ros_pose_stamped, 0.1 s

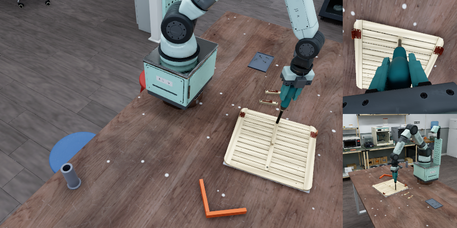R 434 47 175, 0 0 -100, 84 54 0, 34. Camera 485 -837 903, -37 57 -73, 84 54 0
pose: {position: {x: 0.4340, y: 0.0475, z: 0.1754}, orientation: {x: -0.480, y: -0.877, z: 0.001, w: 0.001}}
gripper: {position: 0.0342}

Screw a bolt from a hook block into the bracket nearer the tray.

pose: {position: {x: 0.4335, y: 0.0483, z: 0.1774}, orientation: {x: -0.473, y: -0.881, z: 0.003, w: -0.002}}
gripper: {position: 0.0000}
